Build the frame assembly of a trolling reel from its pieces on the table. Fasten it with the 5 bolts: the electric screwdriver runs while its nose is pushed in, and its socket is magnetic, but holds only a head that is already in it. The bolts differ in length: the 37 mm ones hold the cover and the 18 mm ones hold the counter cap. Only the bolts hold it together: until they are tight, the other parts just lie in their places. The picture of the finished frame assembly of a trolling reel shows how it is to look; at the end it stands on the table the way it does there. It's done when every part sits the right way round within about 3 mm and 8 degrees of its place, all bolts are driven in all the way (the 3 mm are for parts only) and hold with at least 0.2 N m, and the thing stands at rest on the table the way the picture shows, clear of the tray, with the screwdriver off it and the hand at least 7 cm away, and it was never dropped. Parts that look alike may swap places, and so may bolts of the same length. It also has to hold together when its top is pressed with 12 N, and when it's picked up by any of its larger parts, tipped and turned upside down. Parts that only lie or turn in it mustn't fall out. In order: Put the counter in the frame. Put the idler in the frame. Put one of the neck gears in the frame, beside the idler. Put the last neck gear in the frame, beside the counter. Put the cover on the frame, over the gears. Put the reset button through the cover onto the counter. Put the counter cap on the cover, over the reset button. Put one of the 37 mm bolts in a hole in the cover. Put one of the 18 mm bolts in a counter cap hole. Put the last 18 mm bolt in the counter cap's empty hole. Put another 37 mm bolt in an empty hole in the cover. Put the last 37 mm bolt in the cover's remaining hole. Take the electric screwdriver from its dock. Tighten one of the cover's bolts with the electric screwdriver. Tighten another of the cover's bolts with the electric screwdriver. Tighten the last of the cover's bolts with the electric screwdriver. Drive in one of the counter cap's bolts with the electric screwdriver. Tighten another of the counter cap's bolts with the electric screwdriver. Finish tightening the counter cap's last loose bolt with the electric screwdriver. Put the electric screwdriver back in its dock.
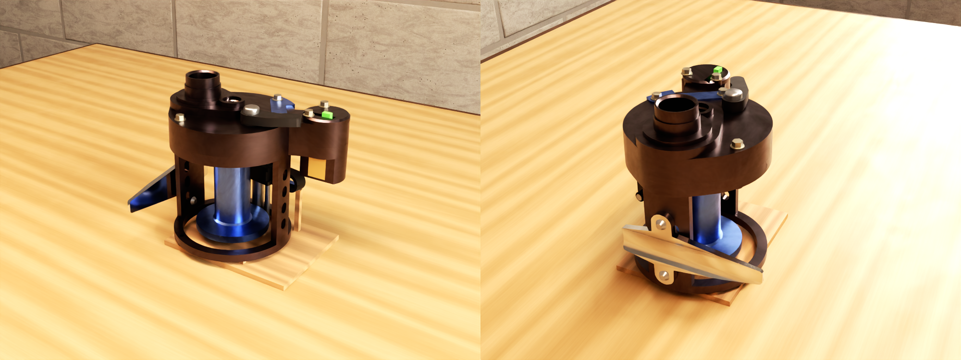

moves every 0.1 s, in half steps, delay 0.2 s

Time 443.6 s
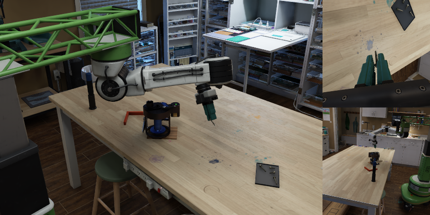C527 R553681580524588459561454436011e548604526

R439456563503442530500
R436456563504442528500
R435466564506442527500
R435472564507440526500
R436480563509440525500
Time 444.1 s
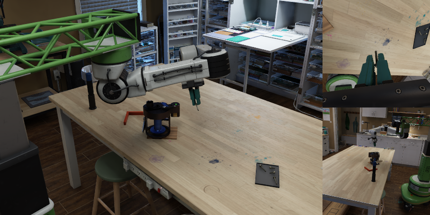C527 R536669597516594472594477477011e547600534

R435490561510440522500e494522538
R435496561509438520500
R436500558510438518500
R441502555511444517500
R448518547509452513500
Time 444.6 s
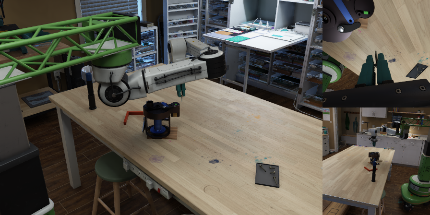C527 R520666613509599486595496530011e546604544

R457528538508460510500
R467534527508470507500
R478534519505480504500
R489532509504490503500
R495526503
